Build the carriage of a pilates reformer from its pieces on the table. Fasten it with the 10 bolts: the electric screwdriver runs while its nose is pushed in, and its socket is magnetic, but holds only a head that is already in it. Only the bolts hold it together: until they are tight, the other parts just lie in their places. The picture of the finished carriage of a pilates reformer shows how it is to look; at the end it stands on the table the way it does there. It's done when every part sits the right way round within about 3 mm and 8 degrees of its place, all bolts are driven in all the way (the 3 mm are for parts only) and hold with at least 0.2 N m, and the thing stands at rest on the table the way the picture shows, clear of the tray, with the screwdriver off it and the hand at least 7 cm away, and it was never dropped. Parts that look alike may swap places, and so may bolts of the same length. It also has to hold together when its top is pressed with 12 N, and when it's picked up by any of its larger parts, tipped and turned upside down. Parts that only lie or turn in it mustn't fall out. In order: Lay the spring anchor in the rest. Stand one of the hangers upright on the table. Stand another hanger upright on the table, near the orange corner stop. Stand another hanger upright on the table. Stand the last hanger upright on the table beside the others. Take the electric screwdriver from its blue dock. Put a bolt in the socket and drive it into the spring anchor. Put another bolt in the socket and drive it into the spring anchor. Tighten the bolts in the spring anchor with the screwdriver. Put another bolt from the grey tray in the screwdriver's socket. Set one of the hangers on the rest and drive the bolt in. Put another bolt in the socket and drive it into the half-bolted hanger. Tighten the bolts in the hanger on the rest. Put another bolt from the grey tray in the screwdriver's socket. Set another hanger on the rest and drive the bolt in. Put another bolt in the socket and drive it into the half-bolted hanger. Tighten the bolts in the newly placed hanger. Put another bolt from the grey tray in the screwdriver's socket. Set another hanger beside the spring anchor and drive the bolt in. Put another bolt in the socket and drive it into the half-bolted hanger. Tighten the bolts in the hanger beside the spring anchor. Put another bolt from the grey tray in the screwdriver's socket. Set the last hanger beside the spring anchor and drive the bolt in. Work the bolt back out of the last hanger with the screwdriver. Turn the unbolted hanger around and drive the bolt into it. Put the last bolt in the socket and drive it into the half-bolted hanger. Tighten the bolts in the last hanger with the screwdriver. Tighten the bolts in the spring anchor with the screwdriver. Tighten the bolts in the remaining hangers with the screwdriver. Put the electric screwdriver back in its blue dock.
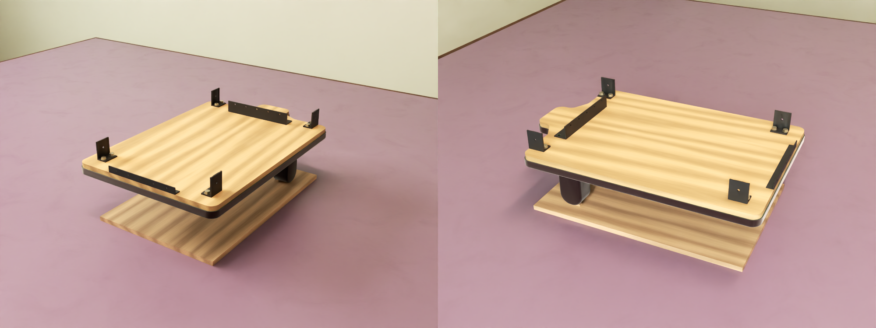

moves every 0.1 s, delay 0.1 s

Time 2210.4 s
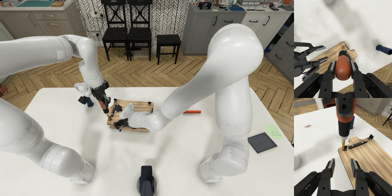C550 R462663344435567536548500587042e546539313 L445641355500600499420500560034e418528289

hold
hold
hold
hold
hold
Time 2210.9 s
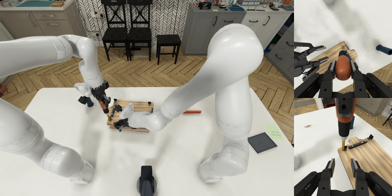C550 R462663344435567536548500587042e546539313 L445641355500600499420500560034e418528289

hold
hold
hold
hold
hold
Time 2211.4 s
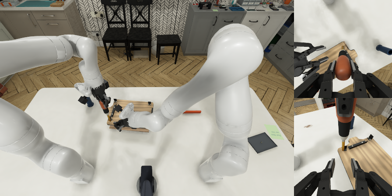C550 R462663344435567536548500587042e546539313 L445641355500600499420501560034e418528289

hold
hold
hold
R501500500499502501494
R502500499495507504500
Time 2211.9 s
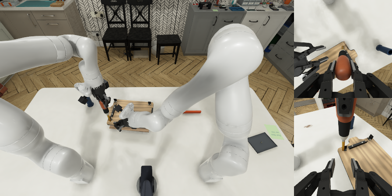C550 R462663344435567536549500587042e546539313 L445641355500600499420501560034e418528289

R503500496490512507484
R504500495485518510500
R505500495483522512491
R505501494482523512500
R505501494482523512495
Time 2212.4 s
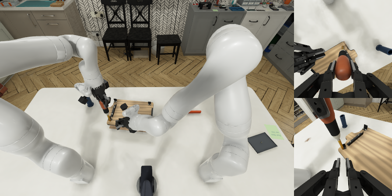C550 R464663342436565540570528566016e546539314 L445641355500600499420500559034e418528289

R504501495482523513500
R503501495482522513500
R503501496483522513500
R503500497484522513500
R502501497484521514500
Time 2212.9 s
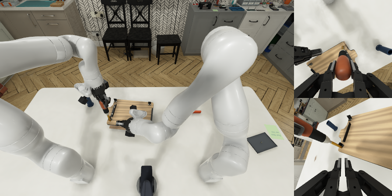C550 R467663339438564546577561519009e544540315 L445641355500600499420500560034e418528289

R501500498484521514503
R502501499484521514503
R501500499485521514503
R501501499485521514495
R498500499485520514500
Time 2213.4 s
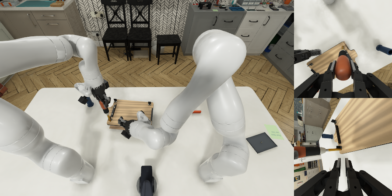C550 R467664338441562551556578471006e541543318 L445641355500600499420501560034e418528289

R497501501485520514500
R496500503485521515500
R495500504486520516500
R492500505486520516500
R491501506486520516500
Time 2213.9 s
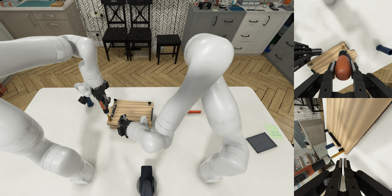C550 R466664339443561556520576438004e537546320 L445641355500600499420501560034e418528289

R490500506486521517500
R490502507486521517500
R489501508486521518500
R489501508486521518500
R489502508486521518500
